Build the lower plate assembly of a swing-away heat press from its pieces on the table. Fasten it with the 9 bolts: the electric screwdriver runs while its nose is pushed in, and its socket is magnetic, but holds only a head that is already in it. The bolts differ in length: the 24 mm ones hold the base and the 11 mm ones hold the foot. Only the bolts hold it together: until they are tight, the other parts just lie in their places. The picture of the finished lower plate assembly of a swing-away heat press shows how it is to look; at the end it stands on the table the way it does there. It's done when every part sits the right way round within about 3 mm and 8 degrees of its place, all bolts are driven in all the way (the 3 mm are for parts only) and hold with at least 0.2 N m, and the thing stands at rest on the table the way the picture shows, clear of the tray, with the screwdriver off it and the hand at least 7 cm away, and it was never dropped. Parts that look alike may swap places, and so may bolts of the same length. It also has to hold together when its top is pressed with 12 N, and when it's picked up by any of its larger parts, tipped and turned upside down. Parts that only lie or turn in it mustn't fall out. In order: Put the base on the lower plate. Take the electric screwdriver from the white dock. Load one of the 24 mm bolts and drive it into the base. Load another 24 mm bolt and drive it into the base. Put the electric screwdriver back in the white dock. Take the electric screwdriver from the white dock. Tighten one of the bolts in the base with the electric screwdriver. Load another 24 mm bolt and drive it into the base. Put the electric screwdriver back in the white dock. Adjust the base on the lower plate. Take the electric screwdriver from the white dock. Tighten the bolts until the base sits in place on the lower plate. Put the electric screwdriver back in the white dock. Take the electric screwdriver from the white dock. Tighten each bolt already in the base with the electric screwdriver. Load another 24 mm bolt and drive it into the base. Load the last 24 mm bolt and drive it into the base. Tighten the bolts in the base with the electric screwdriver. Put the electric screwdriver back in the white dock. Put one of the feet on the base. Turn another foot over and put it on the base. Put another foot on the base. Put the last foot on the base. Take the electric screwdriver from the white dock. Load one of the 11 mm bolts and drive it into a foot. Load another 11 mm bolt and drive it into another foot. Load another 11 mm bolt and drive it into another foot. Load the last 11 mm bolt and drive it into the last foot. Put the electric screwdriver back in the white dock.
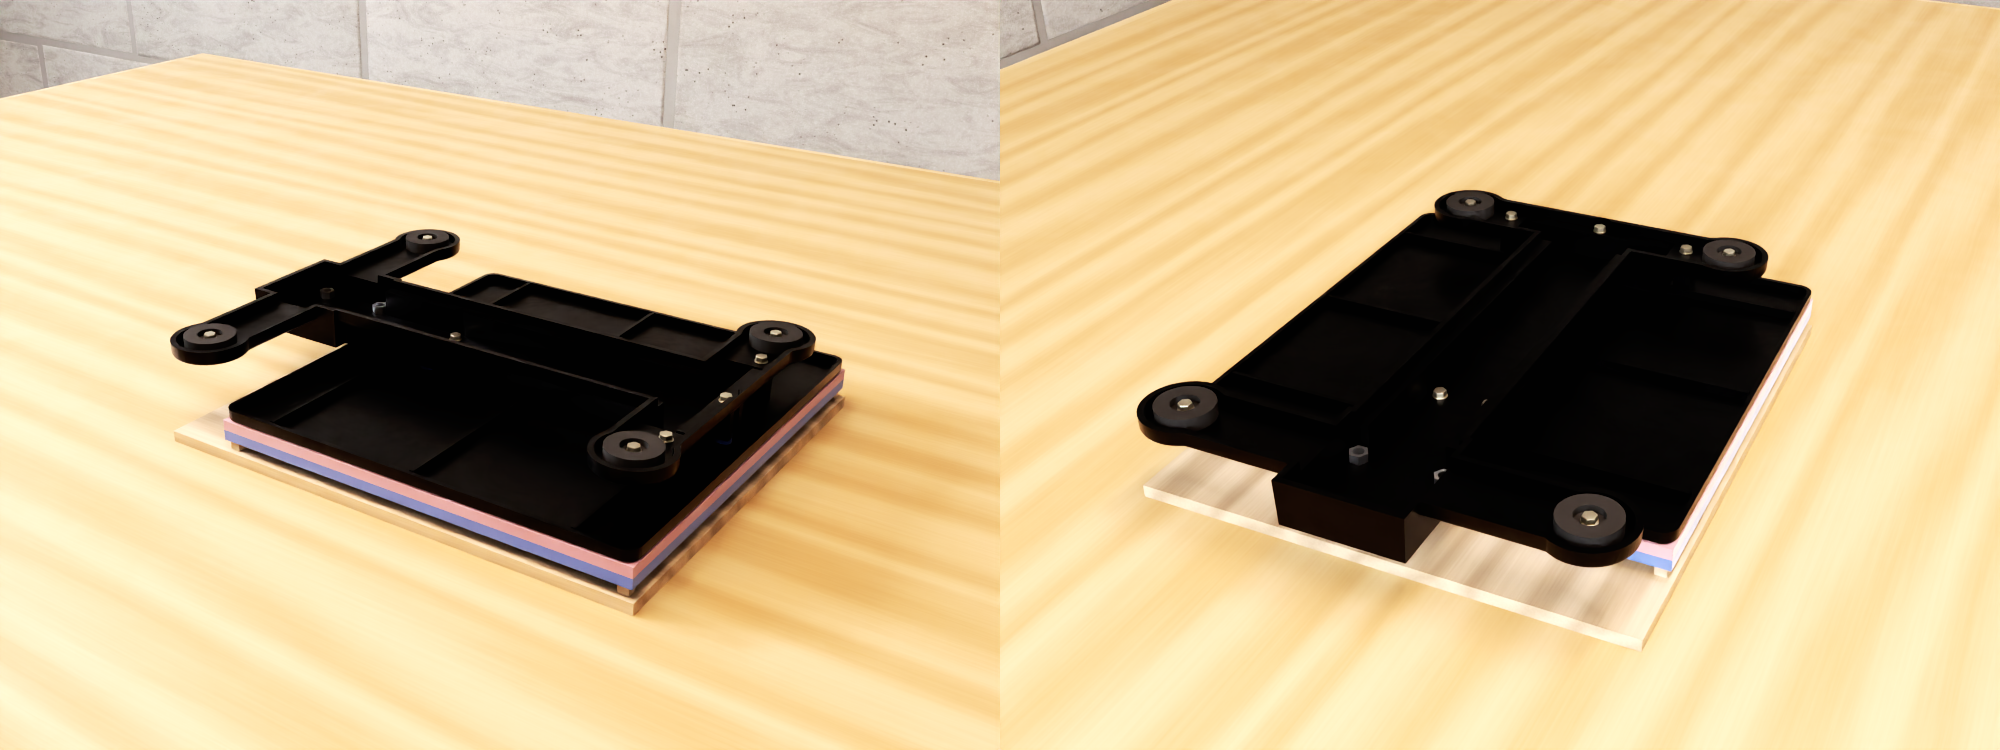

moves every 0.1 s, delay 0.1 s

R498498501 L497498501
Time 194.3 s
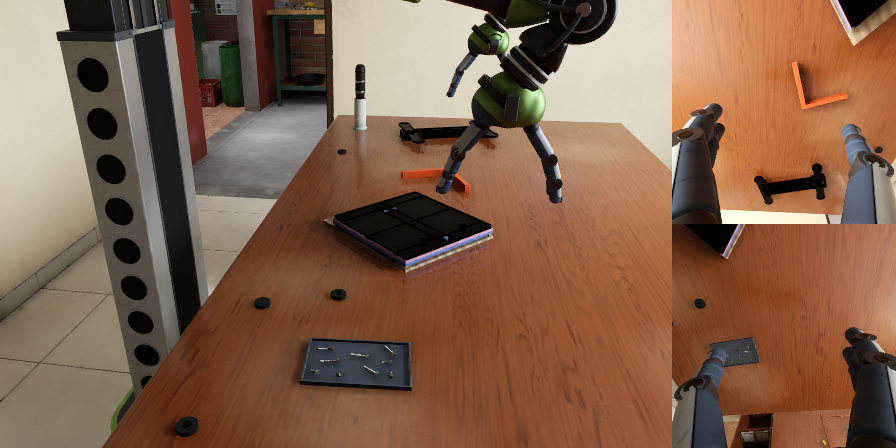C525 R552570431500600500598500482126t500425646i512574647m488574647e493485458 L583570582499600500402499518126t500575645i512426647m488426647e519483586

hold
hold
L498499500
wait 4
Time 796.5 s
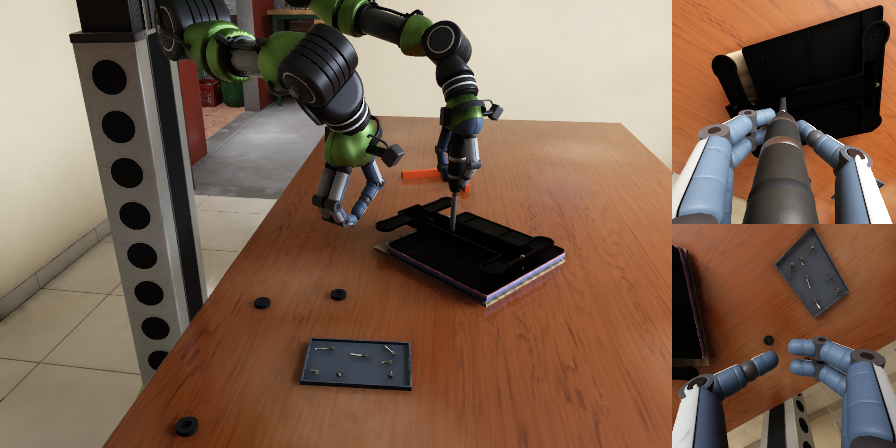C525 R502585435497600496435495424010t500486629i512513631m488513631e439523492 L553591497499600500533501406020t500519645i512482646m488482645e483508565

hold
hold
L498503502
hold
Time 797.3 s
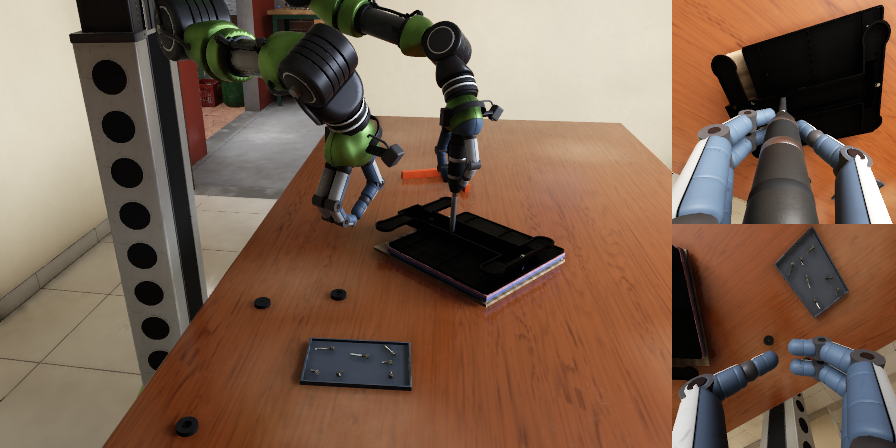C525 R502585435497600496435495424010t500486629i512513631m488513631e439523492 L553591497499600500533501406020t500519645i512482646m488482645e483508565

L497503501
L497504501
hold
hold
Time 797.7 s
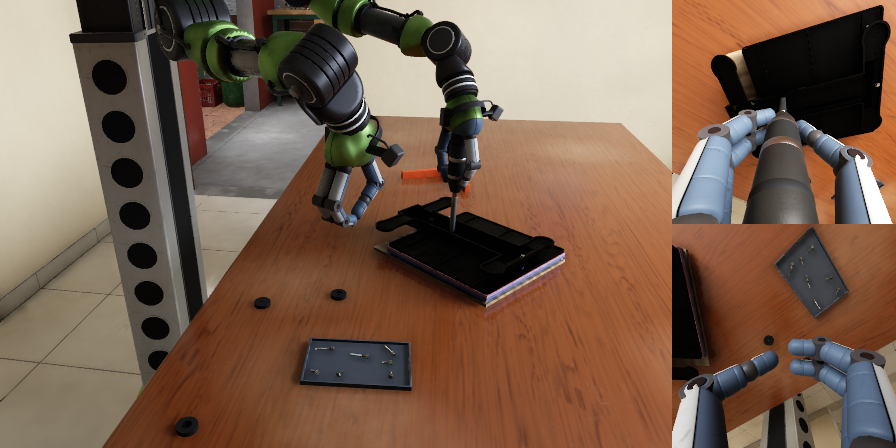C525 R502585435497600496435495424010t500486629i512513631m488513631e439523492 L553592497500600501533501406020t500519645i512482646m488482645e483508565

hold
hold
hold
hold
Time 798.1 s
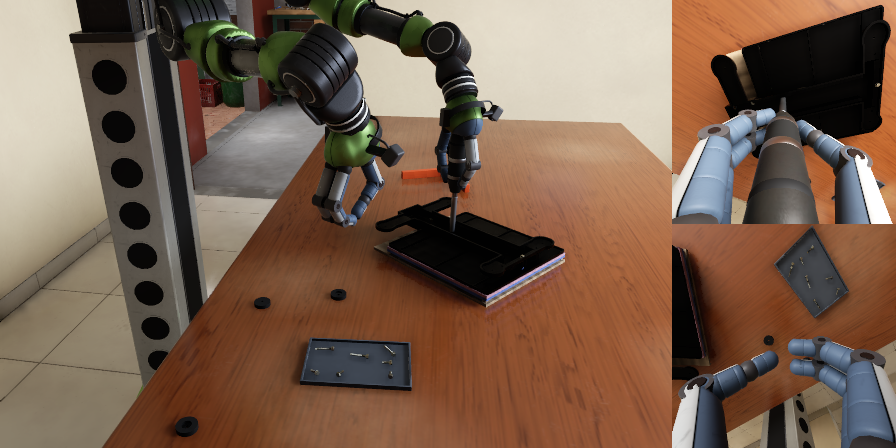C525 R502585435497600496435495424010t500486629i512513631m488513631e439523492 L553592497500600501533501406020t500519645i512482646m488482645e483508565

hold
hold
hold
hold
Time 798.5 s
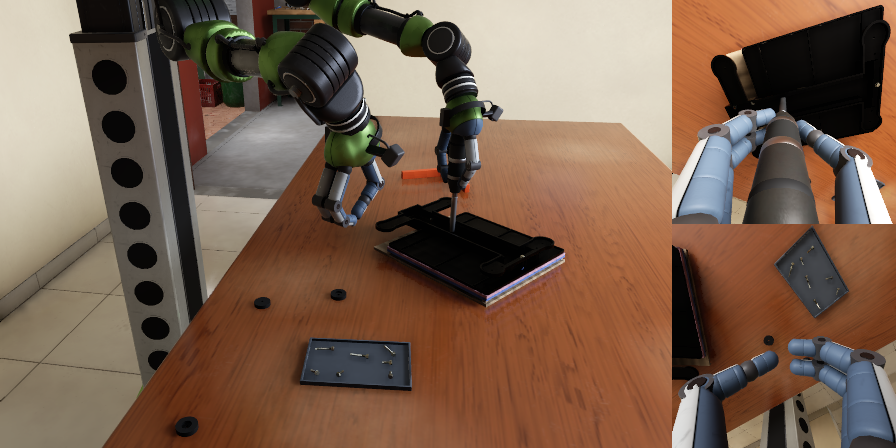C525 R502585435497600496435495424010t500486629i512513631m488513631e439523492 L553592497500600501533501406020t500519645i512482646m488482645e483508565

hold
hold
hold
hold
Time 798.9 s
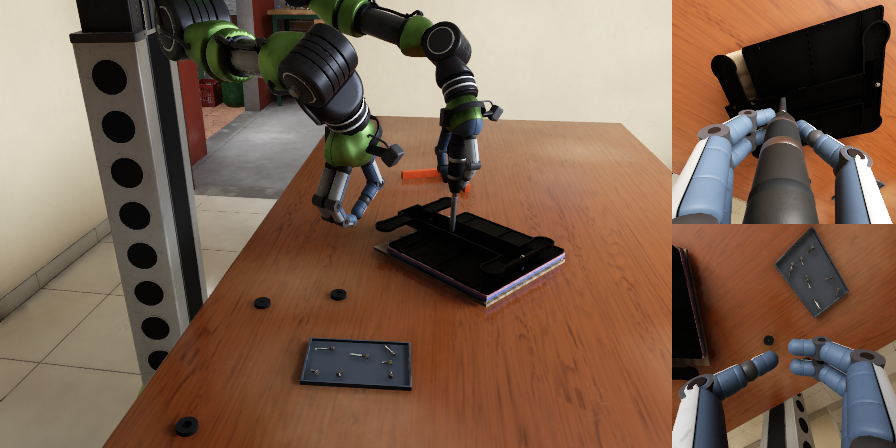C525 R502585435497600496435495424010t500486629i512513631m488513631e439523492 L553592497500600501533501406020t500519645i512482646m488482645e483508565

hold
hold
hold
L498502502
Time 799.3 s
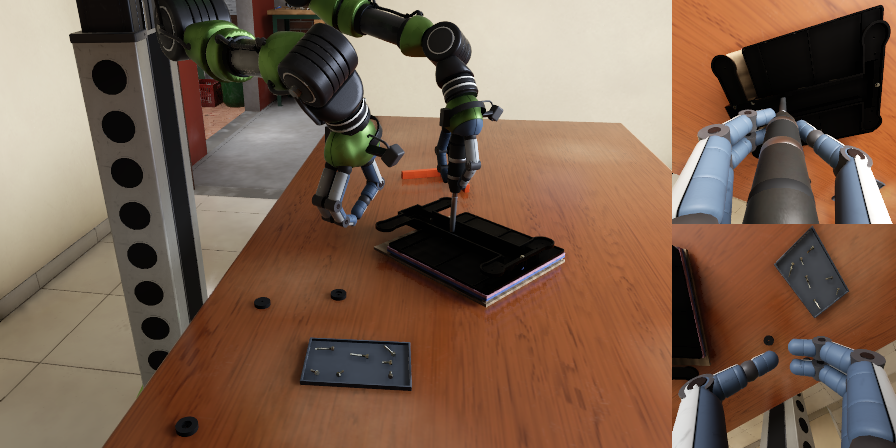C525 R502585435497600496435495424010t500486629i512513631m488513631e439523492 L553592497500600501533501406020t500519645i512482646m488482645e483508565

L498498502
L498493502
L498486502
L498479501t500469484
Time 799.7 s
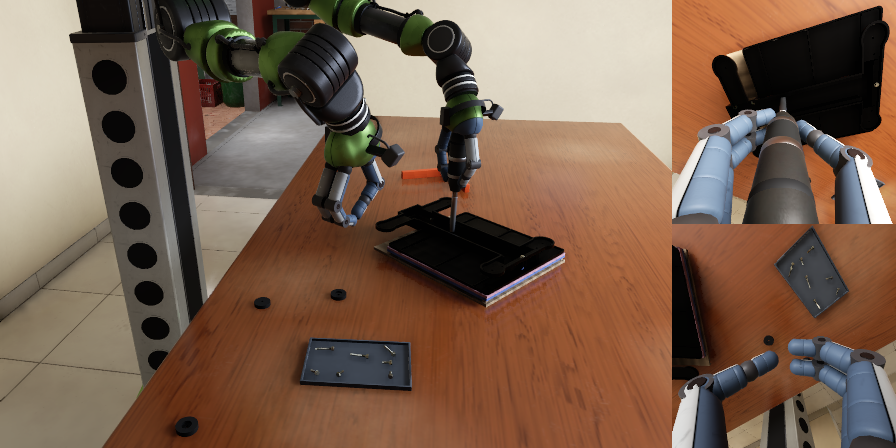C525 R502585435497600496435495424010t500486629i512513631m488513631e439523492 L552591497499600501533501406020t500519645i512482646m488482645e482509565

L499473501
L498475501
L498483502
hold
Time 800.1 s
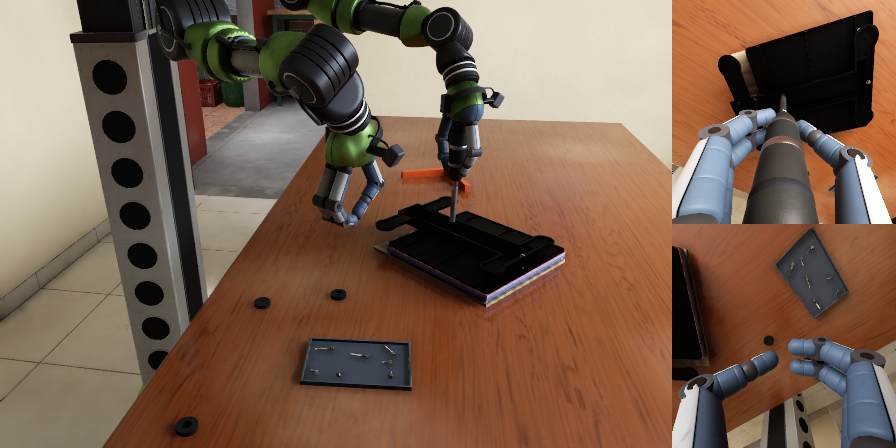C525 R502585435497600496435495424010t500486629i512513631m488513631e439523492 L552585497499600500533500406020t500519645i512482646m488482645e481510567

L500494501
hold
hold
hold
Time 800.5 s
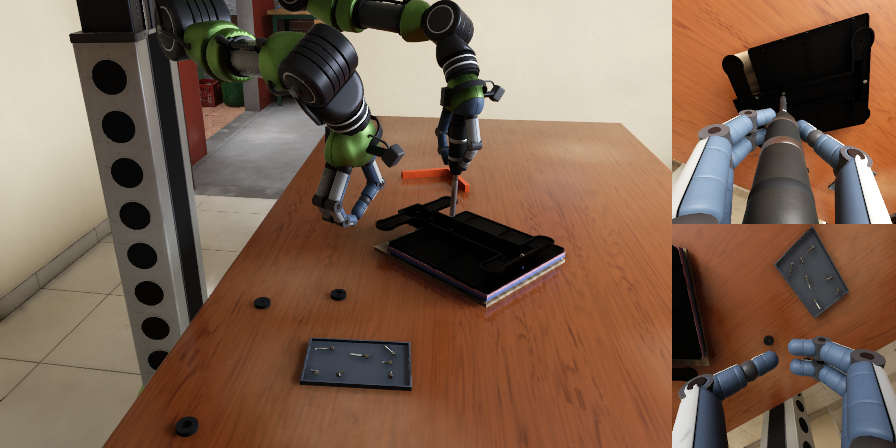C525 R502585435497600496435495424010t500486629i512513631m488513631e439523492 L553583497499600500533500406020t500519645i512482646m488482645e481510567

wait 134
Lm500525489
Lt500468483
hold
hold
hold
hold
hold
hold
hold
Li500523490
hold
hold
hold
hold
hold
hold
hold
hold
hold
hold
hold
hold
hold
hold
hold
hold
hold
hold
hold
hold
L499497501
L499494501
L498490503499500499500
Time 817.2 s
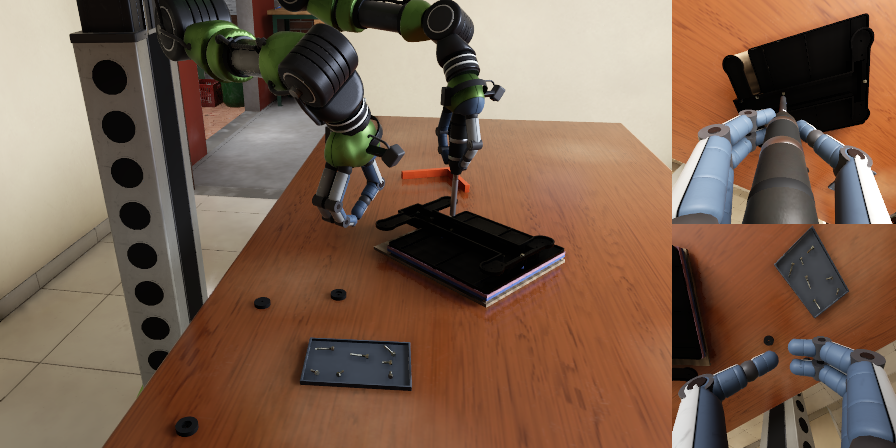C525 R502585435497600496435495424010t500486629i512513631m488513631e439523492 L552582497499600500533500406020t500519645i512482646m488482646e481510567

L497485506497499499500
L496480515494499498500
L495477524490498497500
L493475536486497496500
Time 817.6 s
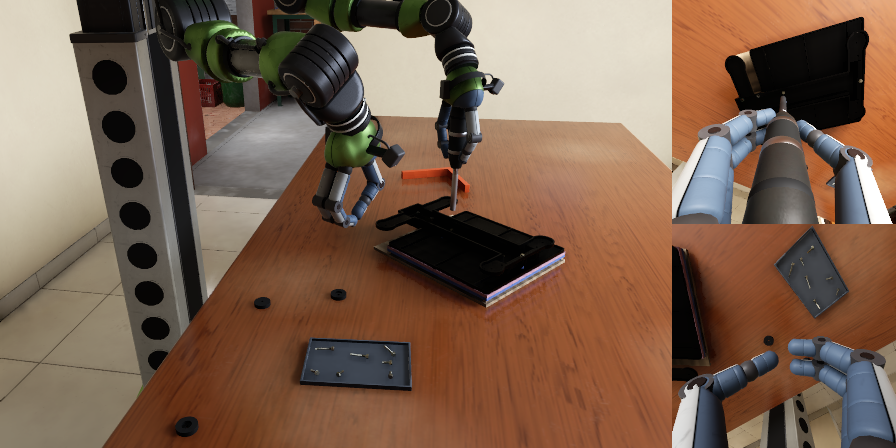C525 R502585435497600496435495424010t500486629i512513631m488513631e439523492 L552578499500600497534497406020t500519645i512482646m488482646e476513572

L491474546483496495500
L489474555481495494500
L487475561479494494500
L486476563479492493500
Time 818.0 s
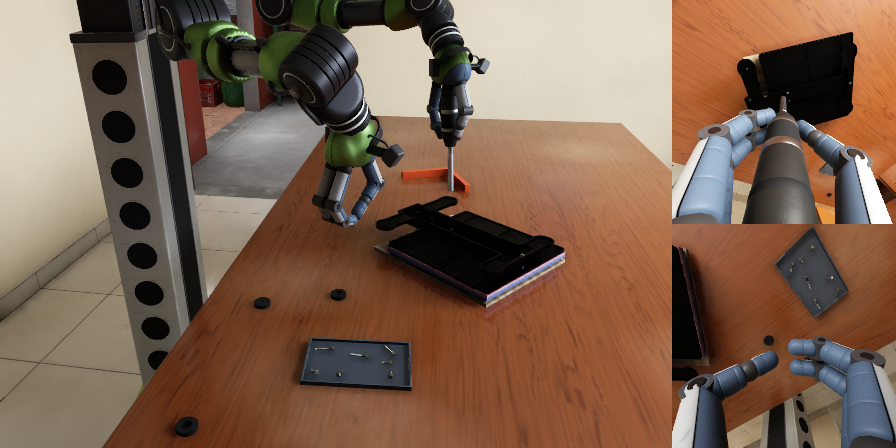C525 R502585435497600496435495424010t500486629i512513631m488513631e439523492 L550571513506598479537478410020t500519645i512482646m488482646e463520586

L486477564480491493500
L486477564481489493500
L487478565481488494500
L487478564482486494500
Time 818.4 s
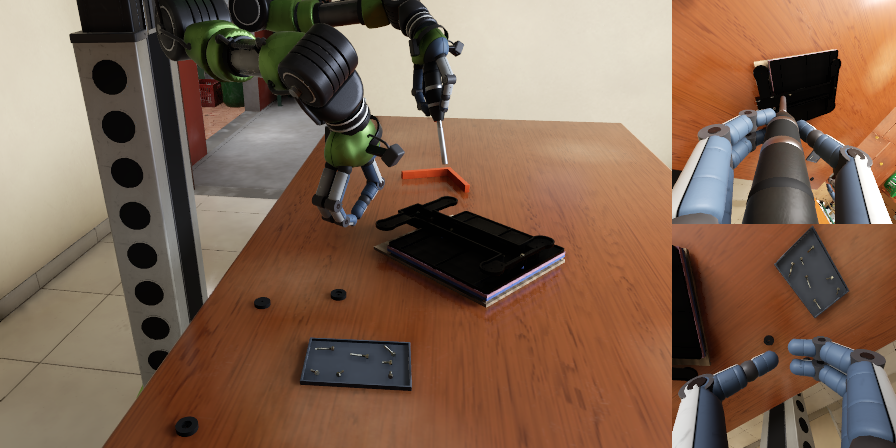C525 R502585435497600496435495424010t500486629i512513631m488513631e439523492 L546563532517590459543456421020t500519645i512482646m488482646e445523596

L487477564482484493500
L486478562483482493500
L486479561484481493500
L487482554486482493500
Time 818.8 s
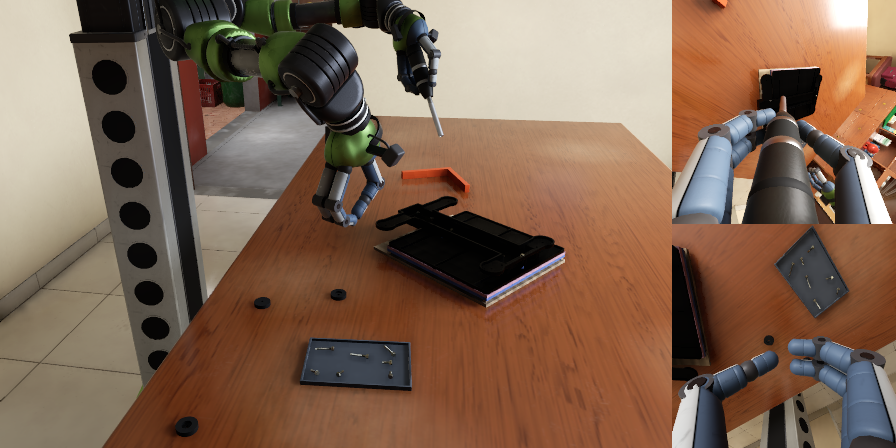C525 R502585435497600496435495424010t500486629i512513631m488513631e439523492 L542556551531579446551439439020t500519645i512482646m488482646e428522597

L489484546488484494500
L492488535491488495500
L495490526494491497500
L496494516497494498500
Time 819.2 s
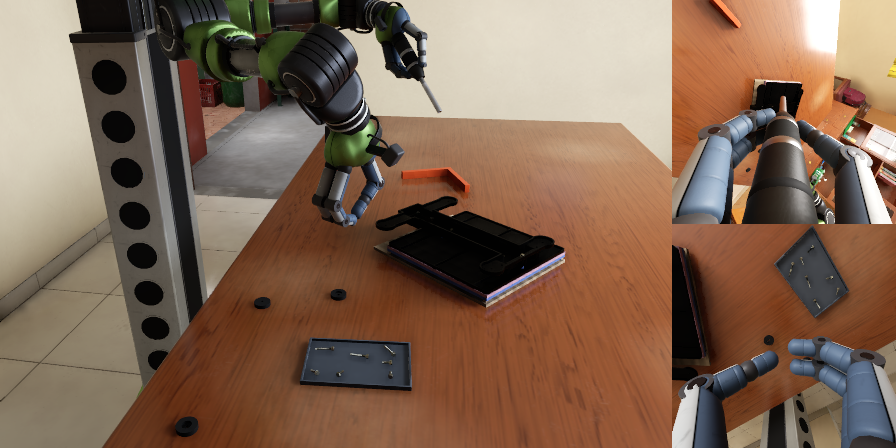C525 R502585435497600496435495424010t500486629i512513631m488513631e439523492 L539551565545569443555429457020t500519645i512482646m488482646e419520593

hold
hold
hold
hold
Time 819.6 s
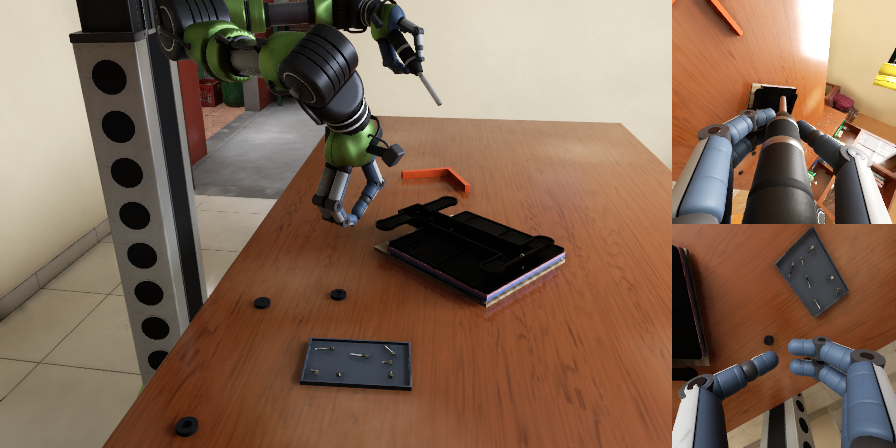C525 R502585435497600496435495424010t500486629i512513631m488513631e439523492 L539550568548567444556427460020t500519645i512482646m488482646e418519593

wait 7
B500497499
B499489497
B498479494
B497469490
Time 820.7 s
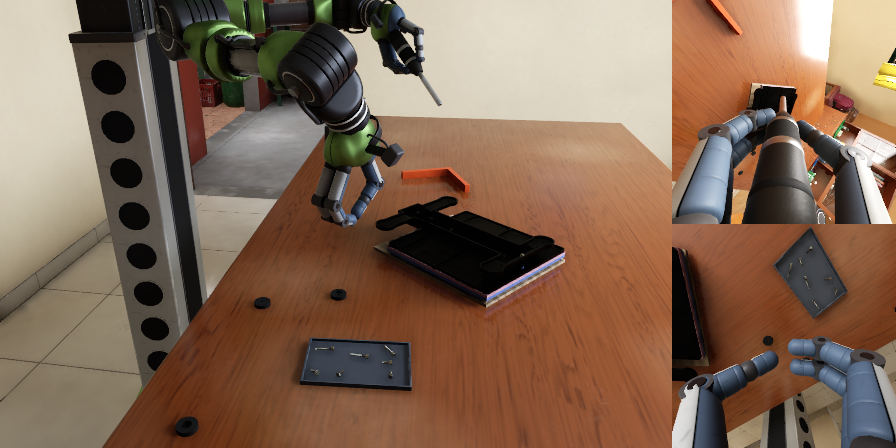C525 R501584433497600495434494425010t500486629i512513631m488513631e438523487 L539551565547567443556427460020t500519645i512482646m488482646e418519588

B496459487
B495451485
B494445484
B494441482
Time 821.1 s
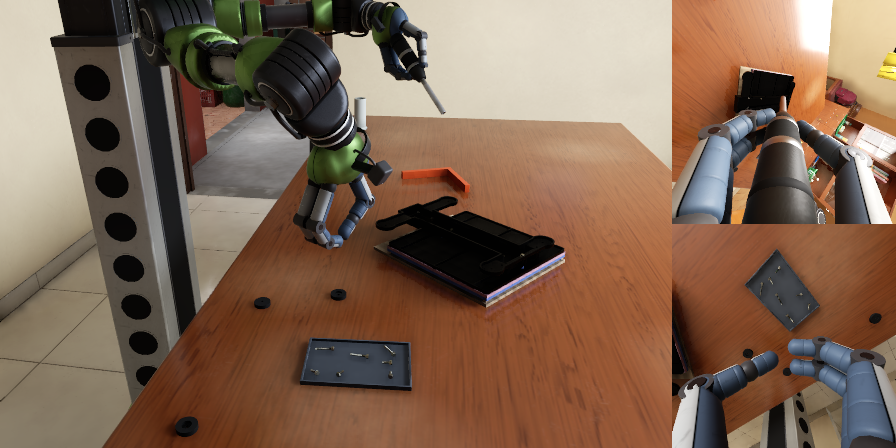C525 R495585411497600496432495427010t500486629i512513631m488513631e434523467 L538550542545567442554427458020t500519645i512482646m488482646e417519569

B494437481
B493436480
B493436480
B493437480
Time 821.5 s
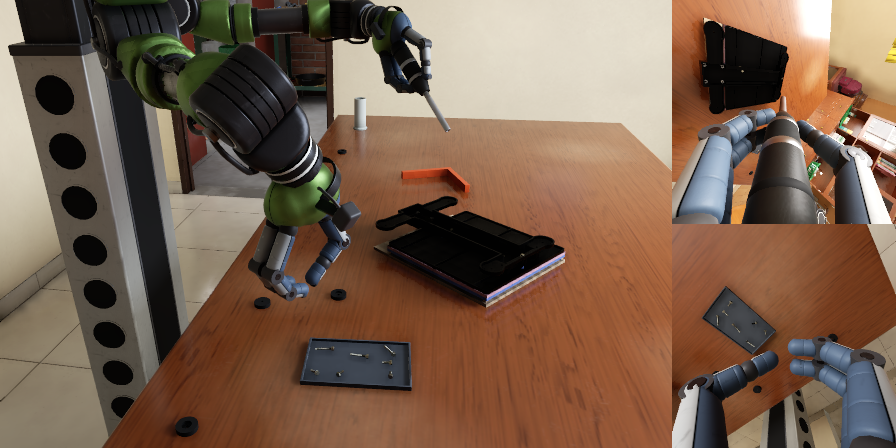C525 R484585381496600496428495431010t500486629i512513631m488513631e426523440 L535551509542567439552427455020t500519645i512482646m488482646e416519543

B494440482
B495445483
B495452485
B496460488
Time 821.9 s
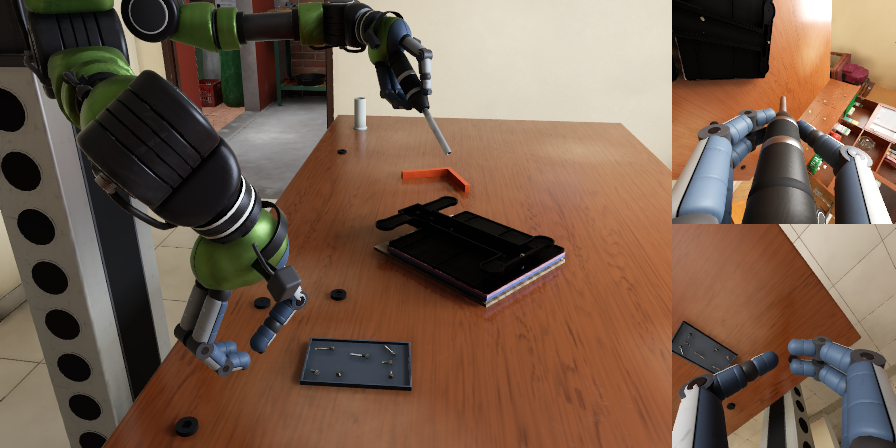C525 R473585353497600497424495435010t500486629i512513631m488513631e418523417 L530550478539568437549427452020t500519645i512482646m488482646e413519520

B497469491
B498479493
B499489496
hold
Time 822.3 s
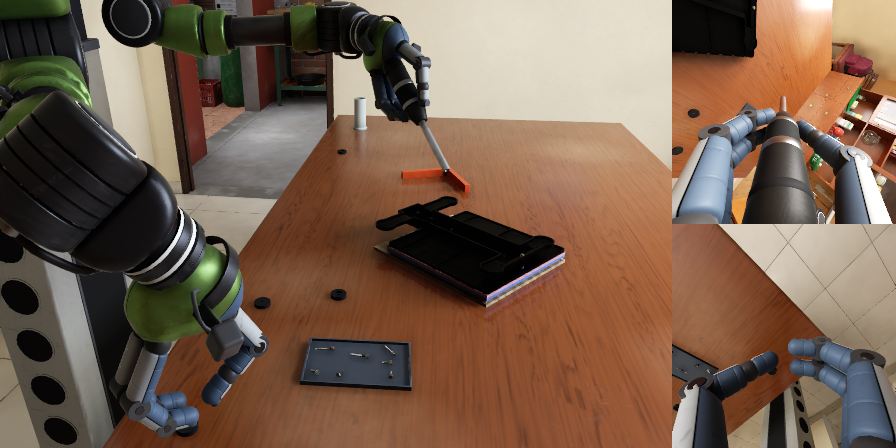C525 R466585340496600497422495437010t500486629i512513631m488513631e414523407 L527550464537568436548427451020t500519645i512482646m488482646e412519510

hold
hold
hold
hold
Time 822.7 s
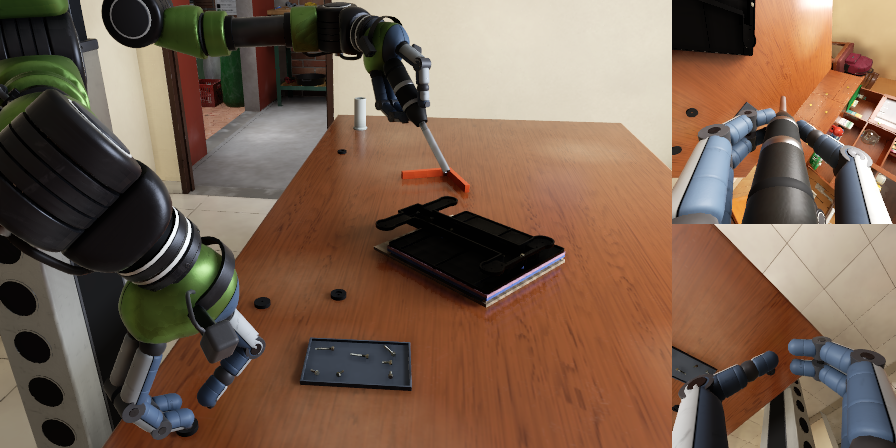C525 R467584341496600496422495437010t500486629i512513631m488513631e415523407 L527551465537567436548427451020t500519645i512482646m488482646e412519510

hold
hold
hold
hold
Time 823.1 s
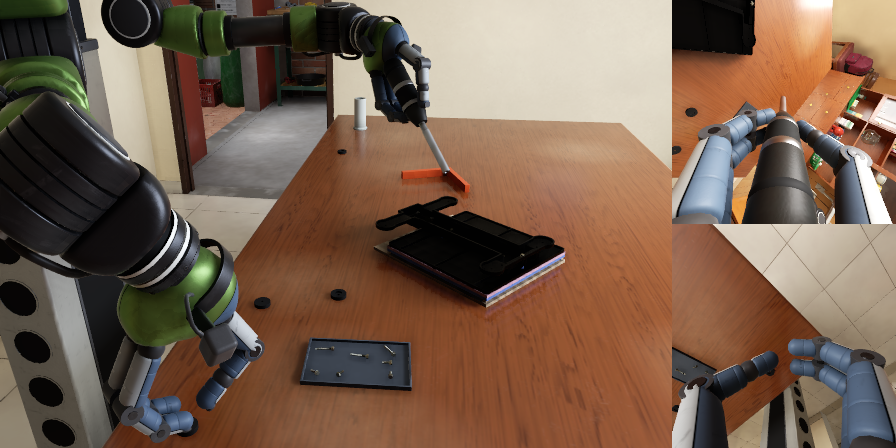C525 R467585340496600496422495437010t500486629i512513631m488513631e415523407 L527550464537567436548427451020t500519645i512482646m488482646e412519510

hold
hold
hold
hold
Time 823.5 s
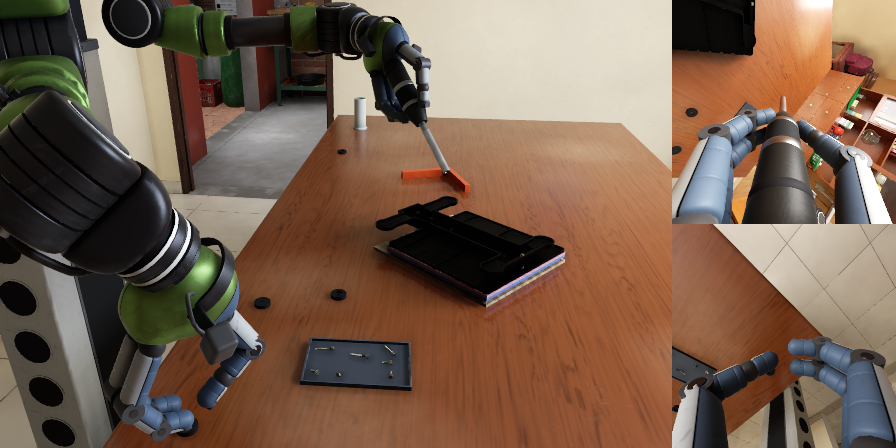C525 R467585340496600496422495437010t500486629i512513631m488513631e415523407 L527550464537567436548427451020t500519645i512482646m488482646e412519510

hold
hold
hold
hold
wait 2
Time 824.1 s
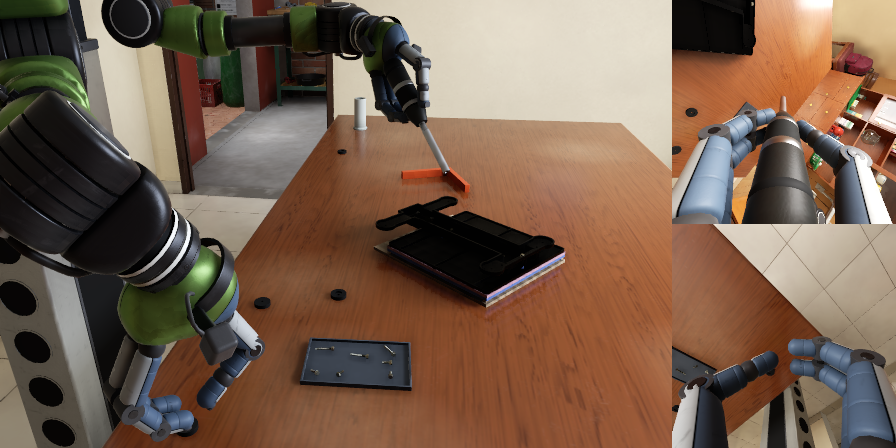C525 R467585340496600496422495437010t500486629i512513631m488513631e415523407 L527550464537567436548427451020t500519645i512482646m488482646e412519510

R499503500 L499502501
R499508500e500509500 L499508501e500509500
R499513500e500514500 L499512501e500514500
R499511501 L499511501
hold
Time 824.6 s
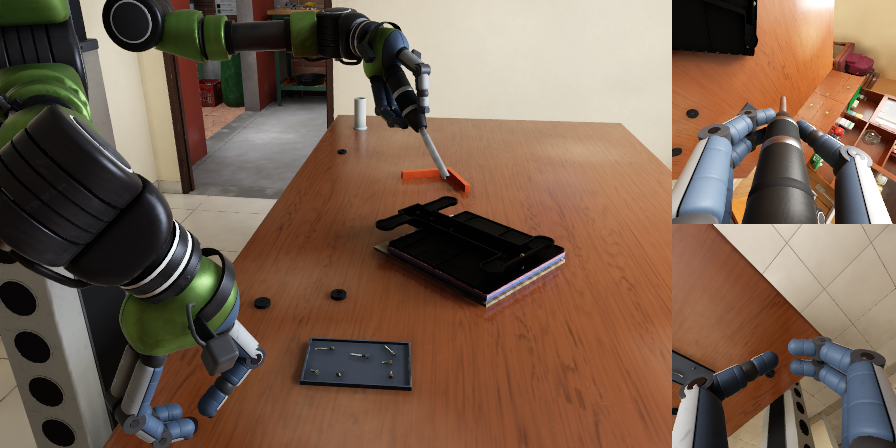C525 R467587340496600496422495437010t500486629i512513631m488513631e415524407 L527553464537567436548427451020t500519645i512482646m488482646e412521510

hold
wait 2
R499500500
hold
hold
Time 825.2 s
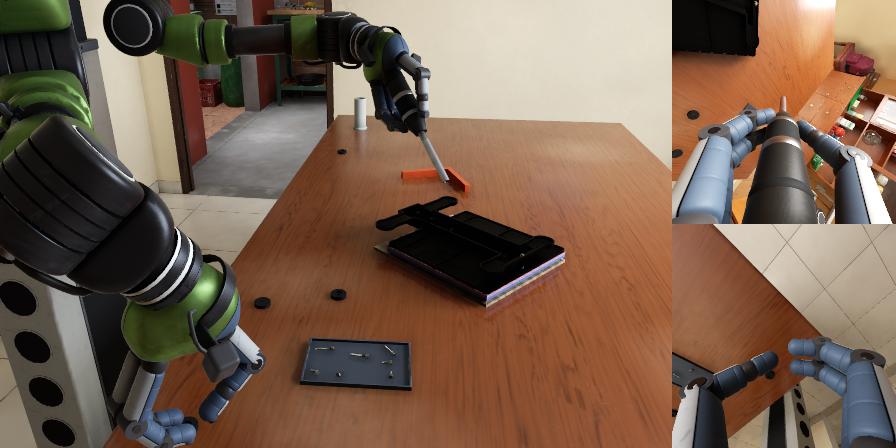C525 R467588340496600496422495437010t500486629i512513631m488513631e415526407 L527554464537567436548427451020t500519645i512482646m488482646e412523510

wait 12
R500500503
R502501506
R505502514500498500500
R509503523500497500500
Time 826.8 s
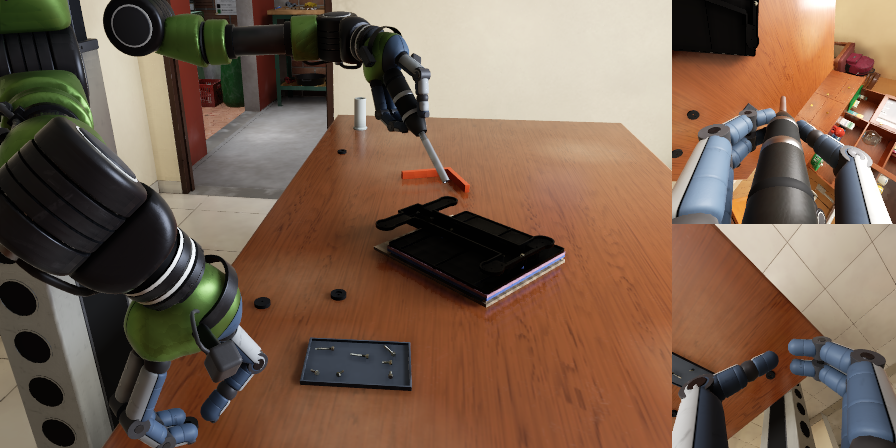C525 R467589342496600496423495437010t500486629i512513631m488513631e414526408 L527554464537567436548427451020t500519645i512482646m488482646e412523510

R514505534500495500500
R518508545501494500500
R522509553501493499500
R524510559501491499500
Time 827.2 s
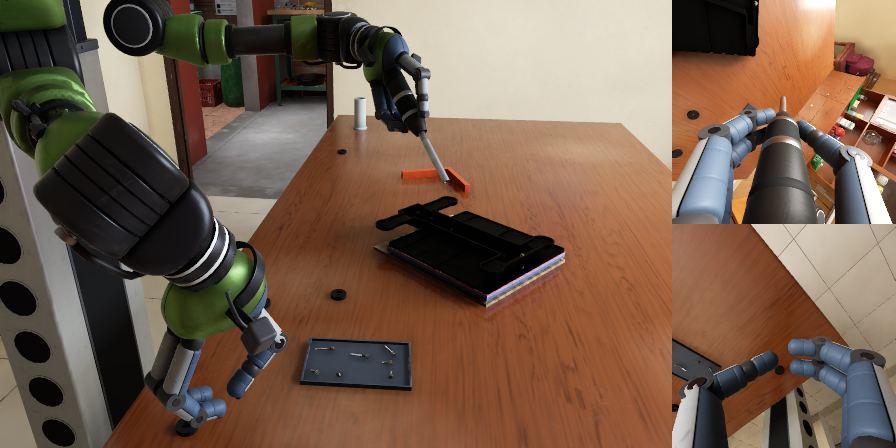C525 R473591354496600497426495432010t500486629i512513631m488513631e410526412 L527554464537567436548427451020t500519645i512482646m488482646e412523510

R525510561501490499500
R526510563501488499500
R526510563502487499500
R526510564502487499500
